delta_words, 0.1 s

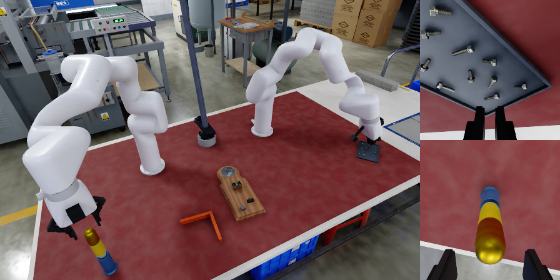R -396 604 426, 0 100 0, 77 0 63, 60. L 771 801 1010, 39 91 10, -26 0 97, 9. Camera 858, -3 60 80, 100 6 0

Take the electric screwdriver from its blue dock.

R down 25 tipaway 0 L open 1
